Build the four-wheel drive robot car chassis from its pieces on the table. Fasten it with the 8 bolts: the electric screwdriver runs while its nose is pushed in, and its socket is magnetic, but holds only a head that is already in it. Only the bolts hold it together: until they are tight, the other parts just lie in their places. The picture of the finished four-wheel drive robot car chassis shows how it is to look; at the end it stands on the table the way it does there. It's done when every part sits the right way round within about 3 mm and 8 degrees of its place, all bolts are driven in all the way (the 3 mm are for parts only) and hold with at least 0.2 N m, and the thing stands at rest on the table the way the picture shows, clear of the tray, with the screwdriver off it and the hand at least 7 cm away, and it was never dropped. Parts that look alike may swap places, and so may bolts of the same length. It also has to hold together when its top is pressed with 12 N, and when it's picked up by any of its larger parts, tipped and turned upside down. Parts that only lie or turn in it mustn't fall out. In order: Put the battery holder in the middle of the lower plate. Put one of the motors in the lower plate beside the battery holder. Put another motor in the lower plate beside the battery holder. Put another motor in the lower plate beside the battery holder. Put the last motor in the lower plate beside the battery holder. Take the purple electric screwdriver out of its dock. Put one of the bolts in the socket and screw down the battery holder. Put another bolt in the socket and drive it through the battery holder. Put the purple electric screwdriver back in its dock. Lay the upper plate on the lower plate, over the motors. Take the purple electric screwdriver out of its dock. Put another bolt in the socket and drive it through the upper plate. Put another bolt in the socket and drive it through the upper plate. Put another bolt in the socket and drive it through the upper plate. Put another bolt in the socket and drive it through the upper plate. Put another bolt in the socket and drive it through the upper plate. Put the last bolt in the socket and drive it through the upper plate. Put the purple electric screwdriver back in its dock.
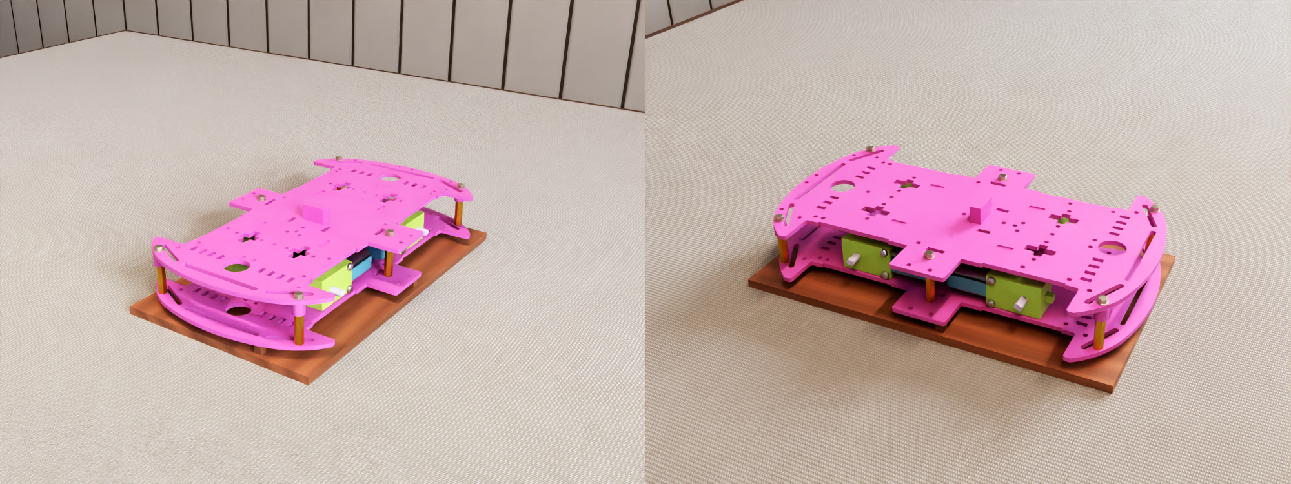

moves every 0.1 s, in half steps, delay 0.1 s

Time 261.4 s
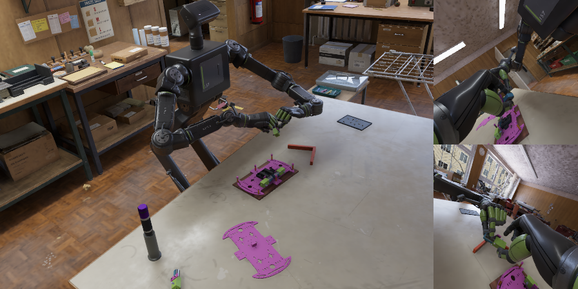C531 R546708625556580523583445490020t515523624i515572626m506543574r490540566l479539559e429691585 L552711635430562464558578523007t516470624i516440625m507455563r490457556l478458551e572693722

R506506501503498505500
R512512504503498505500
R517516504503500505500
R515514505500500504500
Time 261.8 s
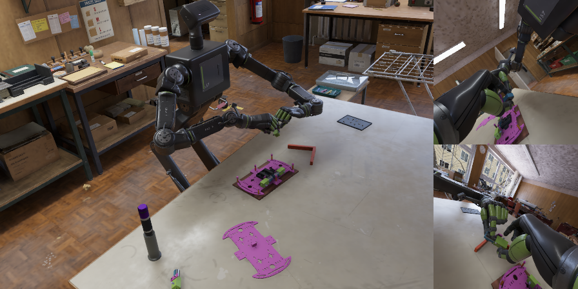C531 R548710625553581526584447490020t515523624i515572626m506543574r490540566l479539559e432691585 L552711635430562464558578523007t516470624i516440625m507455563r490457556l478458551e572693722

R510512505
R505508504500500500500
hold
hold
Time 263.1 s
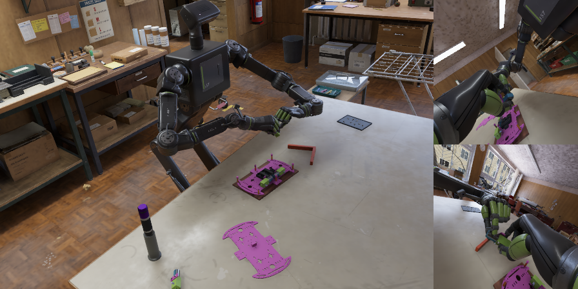C531 R550712626552581526585449490006t516532624i516561624m506543571r490540563l479539557e434692585 L552711635430562463558578523007t515470624i516440625m507455563r490457556l478458551e572693722

Rm500500497l501501498
Rm500500497r500500497l500500498
Rm500500497r500500497l500500498
Rt500510497m500500497l500500498
Rm500500497r500501497l500501498
Rm500500497
Ri502490497l500501499
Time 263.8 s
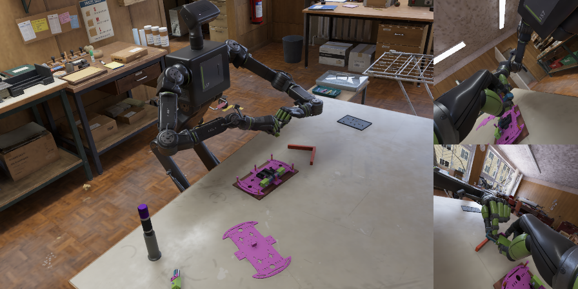C531 R550712626552581526585449490005t516532624i516561624m506544565r490541558l479540552e434692585 L552711635430562463558578523007t515470624i516440625m507455563r490457556l478458551e572693722

Rm500501498r499501499 Lt501486496
Rl500501499
Rr500501499
R498498501r500501499
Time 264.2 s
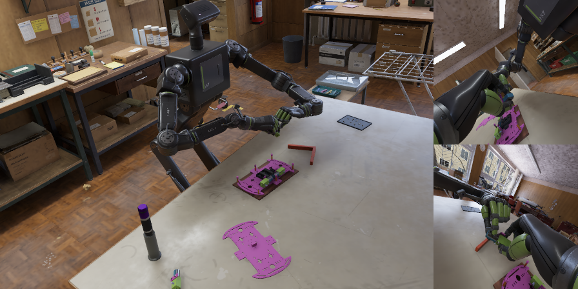C531 R550712625552581526585449490006t516532623i516561625m506545563r490542556l479542551e434692585 L552711635430562464558578523007t515470624i516440625m507455563r490457556l478458551e572693722

hold
Rr500501499 Lt501488497i502511497
Lt500494499i501505499
R497498499 Lt500501500i500499500
Lt500503500i500498500
Lt500505500i499496500
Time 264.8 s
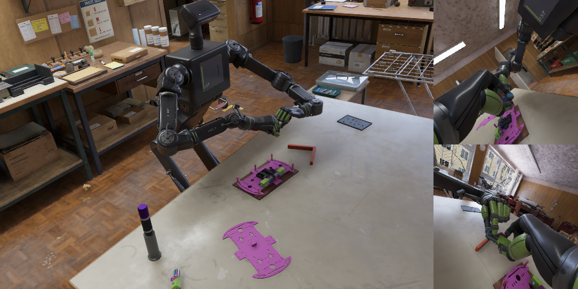C531 R550712625552581526585449490006t516532624i516561625m506545563r490543556l479542551e434692585 L552711635430562463557579523008t515470625i516439626m507455563r490457556l478458551e572693722

Lt500510500i499489500m500500502r500502502l500501501
R499498503 L497498502t500508500m500501507r500502506l501502505
Lt500504500m499500506r500500505l501501504
Lm499500506r500501503l501502504
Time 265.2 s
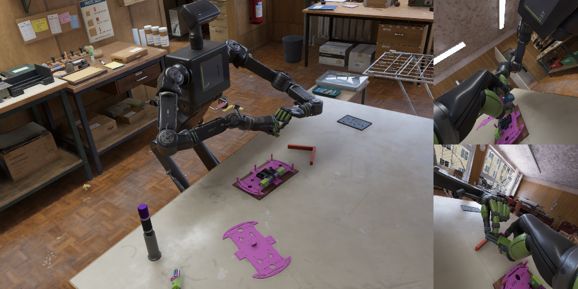C531 R550713625552581526585449490006t515532623i516561625m506545563r490543556l479542551e434692585 L552711635430562463558579523021t515479625i515430626m507456565r490459558l478459552e572693722

Lt500499500m499500506r500500502l501501504
Lm500500502r500500503l500501504
Lm500500502r500500502
L499500503m500500502r500500502l500500502
